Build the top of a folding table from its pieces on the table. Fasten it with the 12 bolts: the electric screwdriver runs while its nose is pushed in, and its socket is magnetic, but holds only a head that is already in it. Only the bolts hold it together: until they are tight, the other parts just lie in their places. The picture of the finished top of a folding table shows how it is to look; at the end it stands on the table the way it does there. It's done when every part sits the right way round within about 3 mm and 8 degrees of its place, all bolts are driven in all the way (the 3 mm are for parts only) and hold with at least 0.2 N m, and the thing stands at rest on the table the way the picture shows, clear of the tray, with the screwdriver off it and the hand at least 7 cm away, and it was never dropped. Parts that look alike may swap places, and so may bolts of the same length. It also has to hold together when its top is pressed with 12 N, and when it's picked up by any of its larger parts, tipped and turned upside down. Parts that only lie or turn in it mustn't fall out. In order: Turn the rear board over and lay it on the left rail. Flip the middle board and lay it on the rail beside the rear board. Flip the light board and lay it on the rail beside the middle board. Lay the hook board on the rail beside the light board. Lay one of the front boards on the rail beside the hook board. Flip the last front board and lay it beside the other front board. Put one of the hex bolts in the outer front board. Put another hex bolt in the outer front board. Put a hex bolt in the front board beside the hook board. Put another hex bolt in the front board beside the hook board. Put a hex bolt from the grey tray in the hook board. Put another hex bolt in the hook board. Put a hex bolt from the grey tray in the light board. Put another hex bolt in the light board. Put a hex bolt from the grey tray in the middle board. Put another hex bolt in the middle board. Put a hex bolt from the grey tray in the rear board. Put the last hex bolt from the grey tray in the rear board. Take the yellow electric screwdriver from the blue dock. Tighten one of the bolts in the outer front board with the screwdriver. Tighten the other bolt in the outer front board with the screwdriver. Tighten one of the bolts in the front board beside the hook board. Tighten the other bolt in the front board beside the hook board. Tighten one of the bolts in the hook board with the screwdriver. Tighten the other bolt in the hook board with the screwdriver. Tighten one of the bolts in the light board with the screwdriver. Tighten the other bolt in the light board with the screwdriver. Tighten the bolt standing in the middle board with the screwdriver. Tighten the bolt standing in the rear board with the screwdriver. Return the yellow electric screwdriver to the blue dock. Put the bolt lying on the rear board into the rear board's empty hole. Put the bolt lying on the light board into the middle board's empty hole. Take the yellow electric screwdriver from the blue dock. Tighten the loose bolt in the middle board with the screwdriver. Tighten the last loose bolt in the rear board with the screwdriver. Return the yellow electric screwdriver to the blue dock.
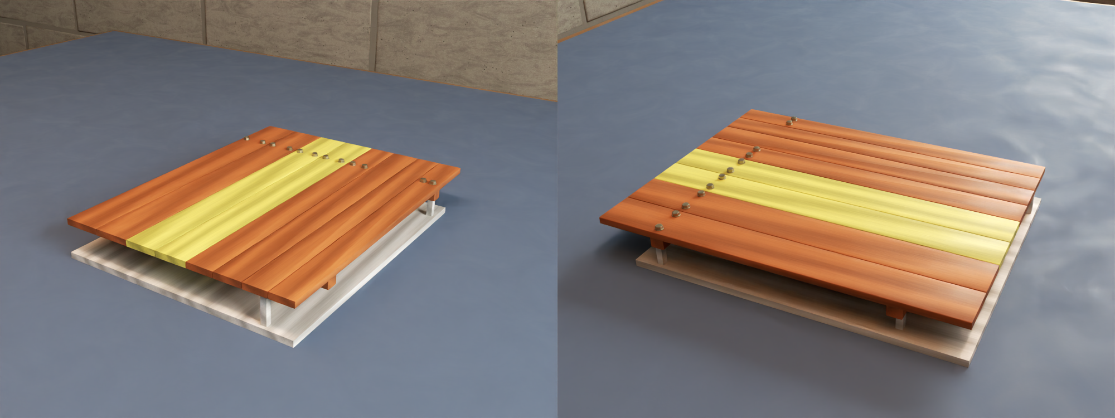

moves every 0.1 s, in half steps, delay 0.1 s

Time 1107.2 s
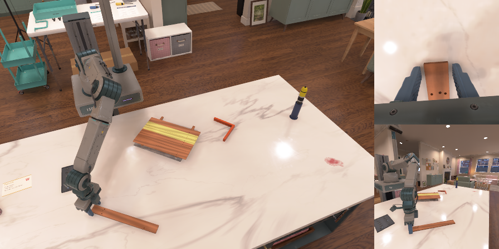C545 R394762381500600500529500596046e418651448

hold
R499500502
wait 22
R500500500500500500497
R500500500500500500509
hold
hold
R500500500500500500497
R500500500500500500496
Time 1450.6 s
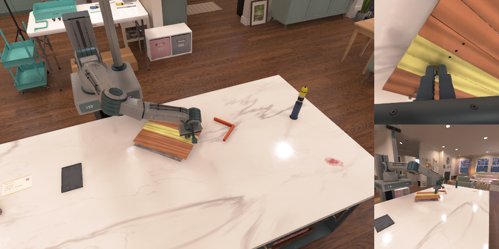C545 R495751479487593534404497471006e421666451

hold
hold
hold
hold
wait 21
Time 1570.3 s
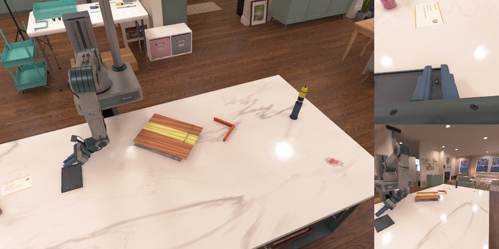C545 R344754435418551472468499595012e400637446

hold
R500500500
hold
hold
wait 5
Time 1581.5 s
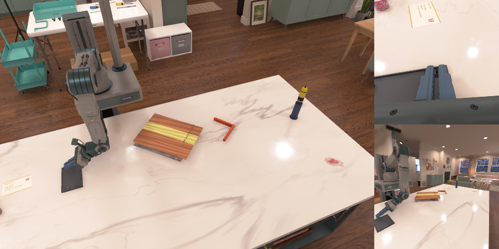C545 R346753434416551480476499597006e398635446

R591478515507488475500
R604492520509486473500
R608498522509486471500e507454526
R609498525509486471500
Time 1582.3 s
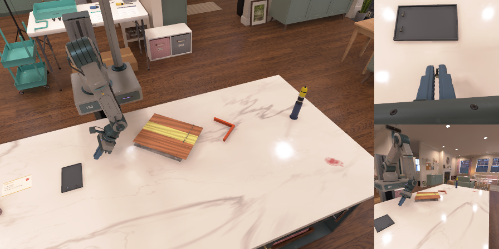C545 R386746441444579474457500590006e403613458

R608502520515486472500
R608500520515486472500
R608500522515484472500
R607498524515484472500
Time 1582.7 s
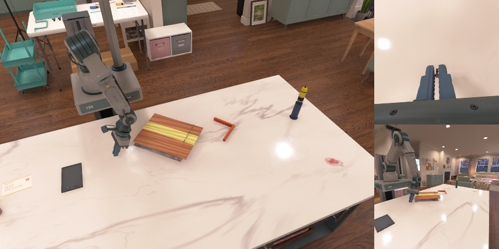C545 R409746446464591478448500585006e402609461

R607498524515486472500e491502494
R609496527517486475500
R609496525519486475500
R609498527519484475500
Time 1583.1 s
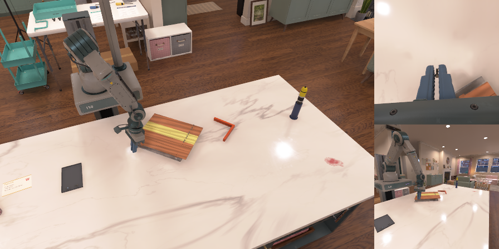C545 R431745451484598486439502579006e402609461

R607500526519484475500
R609498527519486475500e490542468
R611496525521486475500
R609496527521486475500
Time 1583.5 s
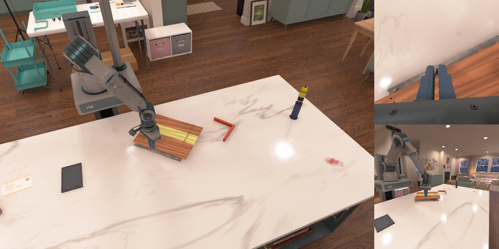C545 R454745457502600498431503572006e401616456

R605494528521486477500
R602492529522486480500
R593496526520488481500
R574506520515490485500
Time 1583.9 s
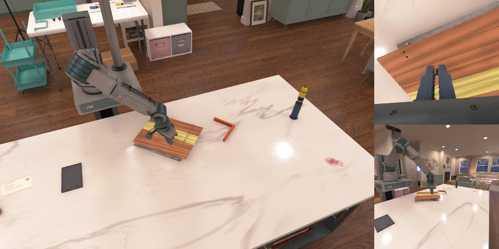C545 R476743463517597515424503565006e401628449

R550516516510494488500
R525524509507498493500e504544489
R507524503
R500514502
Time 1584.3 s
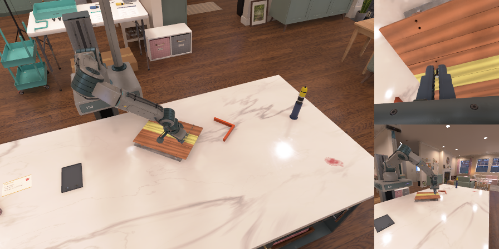C545 R488746466524594524421504562006e403639446

R500504502
hold
hold
hold
hold
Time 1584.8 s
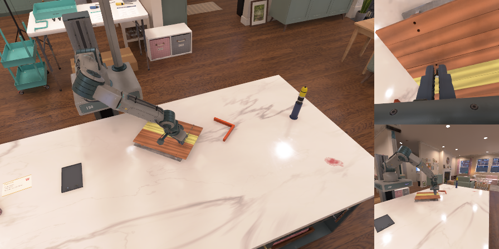C545 R488748466524594524422504562006e403641446

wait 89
R500504500498500502500
R500508500
R502510498498500502500e515494507
R500506498
hold
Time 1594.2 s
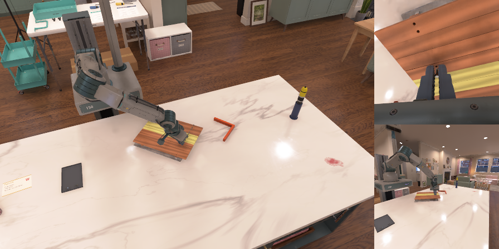C545 R488749466523594523421504562006e405640446

hold
hold
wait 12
R500504500
R500510500
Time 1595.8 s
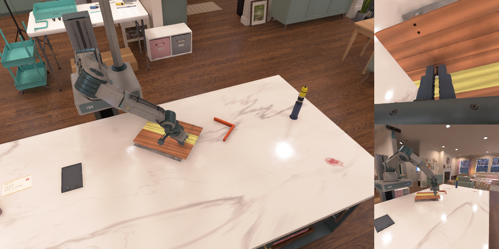C545 R488749466523595523422504562006e406640447

R500510500
hold
hold
hold
hold
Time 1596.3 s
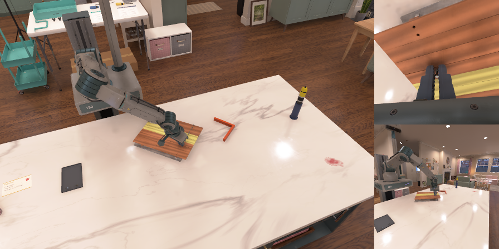C545 R488751466523595523422504562006e406641447

hold
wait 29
R500500502500500500514
R500500500500500500506
hold
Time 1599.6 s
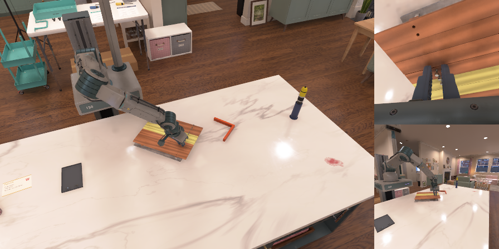C545 R488751466523595523422504562020e406641447

R496488499
R490474498498502502500
R466472485493506507500
R435482467485510515500
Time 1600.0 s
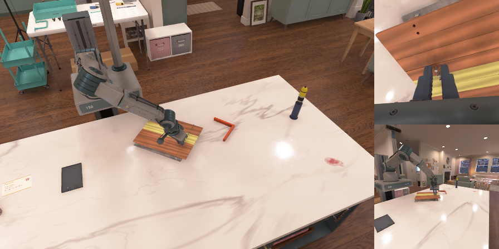C545 R487748465523595522422504563012e405638447

R409494454478512520500
R399500452476514522500
R395502454477516524500
R395500452477516526500
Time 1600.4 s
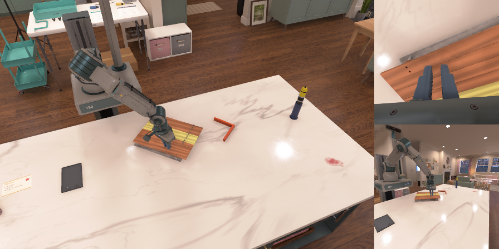C545 R468747456510599505428504569012e404624452

R394502447477516526500
R394504447479516527500
R390504449480516529500
R389502451480516529500e508488512
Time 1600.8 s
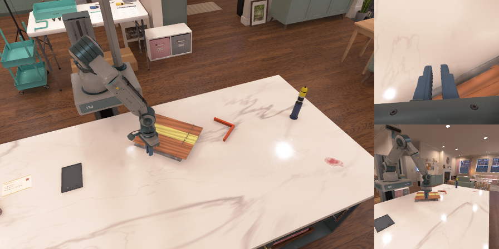C545 R446747446492599490436503577012e406615459

R391502451480516529500
R393500451480518529500
R395500452482518531500
R397498454482516531500
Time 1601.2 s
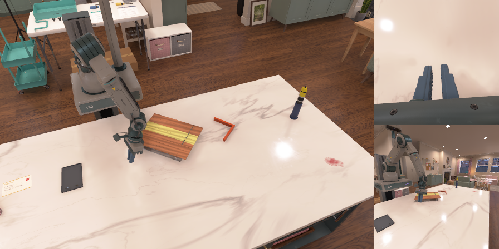C545 R423747436470593479445502584012e407613461

R397500454484516532500
R396500456486516532500e503526484
R394500456486516532500
R392498457486516532500
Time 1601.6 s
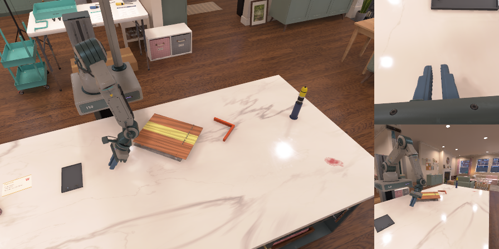C545 R402747426448581474456500590012e409616459

R394496460486516532500
R392494459488518532500
R394496458490516533500e489546471
R398500458490516531500
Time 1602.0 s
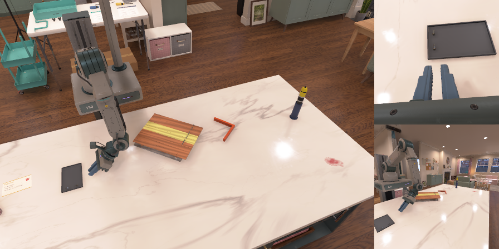C545 R379746417428564475467500594012e409624455

R421514467493512525500
R449528478495508515500
R474538489499504508500
R489538496499502504500
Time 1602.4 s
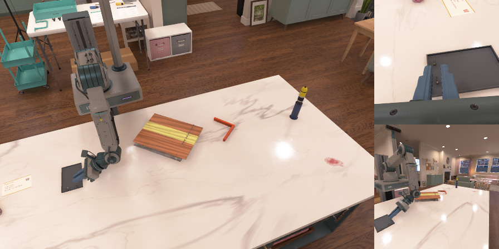C545 R364750411417552479475499597012e407635449

R498526500
hold
R502502500
hold
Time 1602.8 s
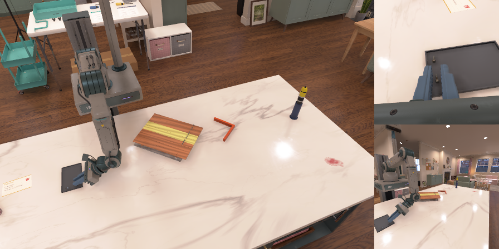C545 R364755411416550479475499597012e407641447

hold
hold
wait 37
R500502500500498500500
R498508502500494502500
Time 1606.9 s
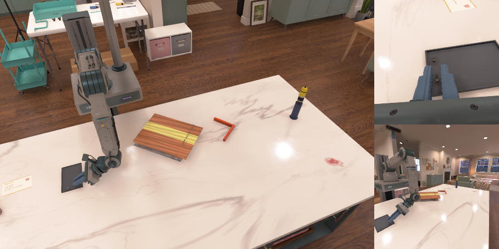C545 R364755411416551479475499597012e408641447

R498514502500490502500
R500516500500488500500
R500514500500490500500
R498508502
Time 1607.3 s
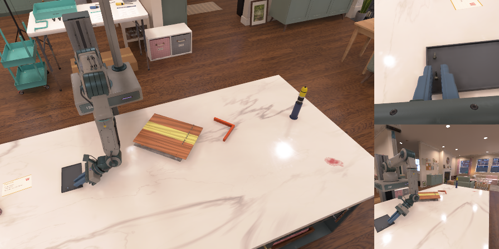C545 R364758411418550473468499595012e409643448

R499504504
R499502504
R499502506500498500500
R497500506
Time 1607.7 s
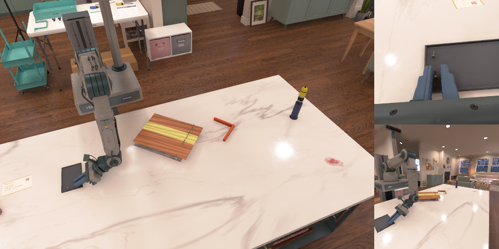C545 R363758412418550472467499594012e410644448

hold
hold
R500498500
R502494498
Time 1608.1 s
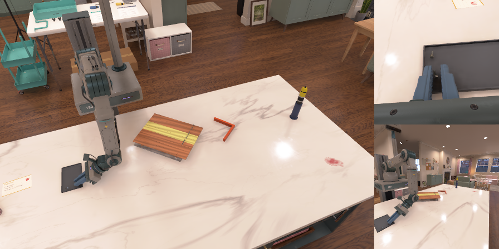C545 R363758412418550471466499594012e411644448

R502490498
R500490498
R500492498
hold
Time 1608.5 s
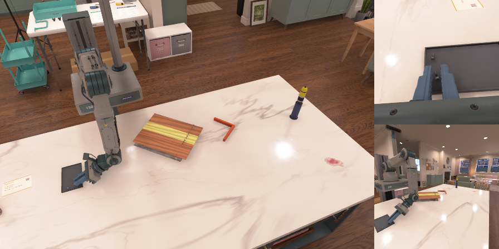C545 R363757412418550471466499594012e410642448

hold
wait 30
R500504500500490500500
R498506500500478500500
R498508500500472500500
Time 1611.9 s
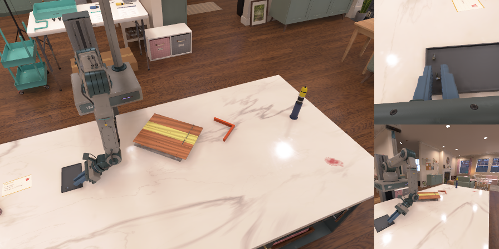C545 R363757412419550469464499593012e411642449

R500508498500472498500
R500508500500480498500
R500508502
R500508502
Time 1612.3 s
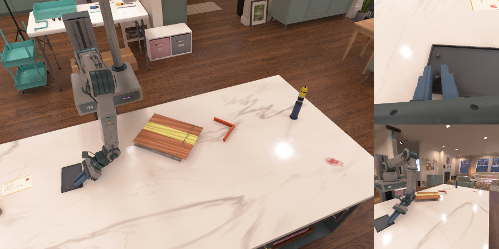C545 R363758412426550455448499585012e414642450

R500508498
hold
R500504500
hold
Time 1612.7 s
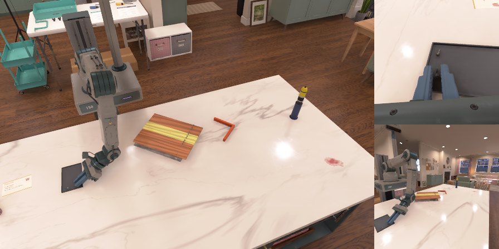C545 R363759411426550455447499585012e415643450

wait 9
R500504502500500500488
hold
hold
R500504502502500498500
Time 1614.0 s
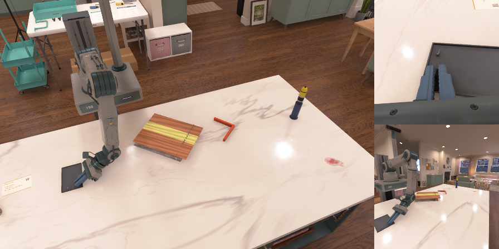C545 R363759412426549454447500585006e415644450

hold
hold
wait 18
R500500502
R500486502
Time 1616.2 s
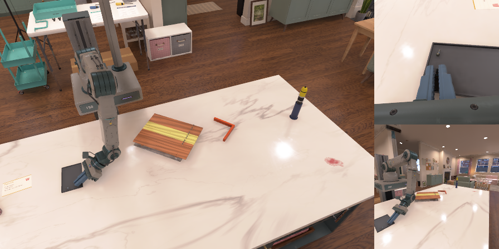C545 R363759412426550454447499585006e415644450

R502468502500500498500
R511448504503498496500
R529442509506496491500e488424520
R560454517511494484500
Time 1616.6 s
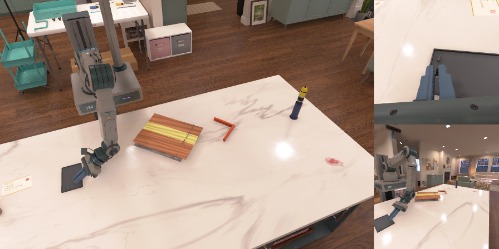C545 R365752412428552454446499584006e415637452

R585472524515492476500
R603488527519490473500
R606498530522488472500
R606502532522488470500
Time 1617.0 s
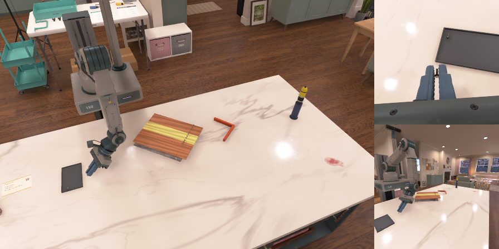C545 R383746417441568457441499580006e413621458

R604502532522488470500
R604502534522488472500
R604502534524488472500
R606500532524490472500e471482501
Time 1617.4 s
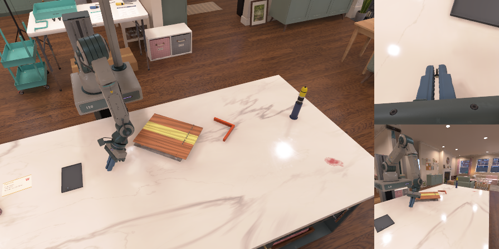C545 R405747424460585465433500575006e411613462

R606498530524490472500
R604496532526488472500
R605496536526488472500
R605496538525488474500
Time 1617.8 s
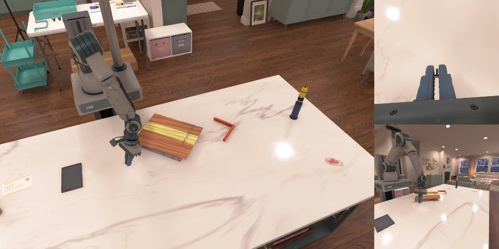C545 R427746431481596478428501569006e406611462

R607498538527488475500
R607496538527490475500
R607496538527490475500
R607496538529490475500e472558456
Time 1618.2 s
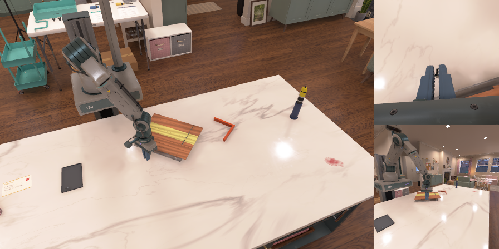C545 R449745439499600495423502563006e400615456

R605496536529488477500
R601496535529490477500
R596496532526490479500
R576504527523492484500
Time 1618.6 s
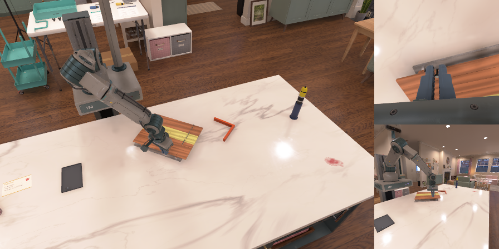C545 R471744447515598516418503558006e397627448

R556514519516494489500
R531522510510498492500
R513524505
R502516500
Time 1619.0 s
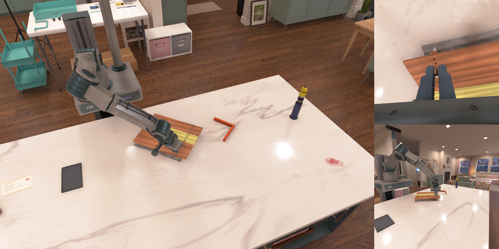C545 R481747450521594527417503555006e398639444

hold
hold
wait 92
R500502500
R502506502502498502500
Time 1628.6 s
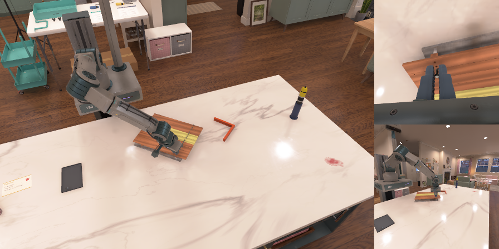C545 R481748450522594527417503555006e399641444

R504508503
hold
R502502500
hold
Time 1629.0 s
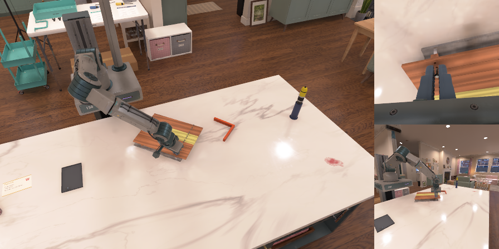C545 R482749451520594528416502554006e400642444

R500500500
hold
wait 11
R500502500
R500506500
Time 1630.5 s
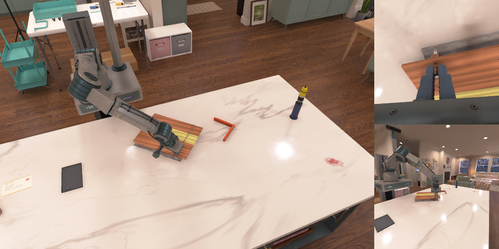C545 R482749451520594528416502554006e400642444

R500510500
Re507498503
hold
R500500502
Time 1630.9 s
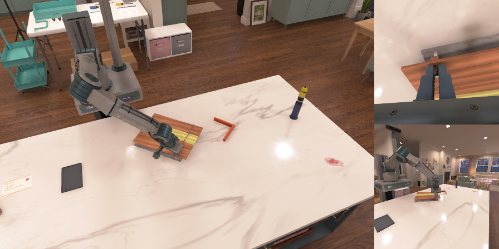C545 R482751450520594528416502554006e400643444

hold
hold
hold
hold
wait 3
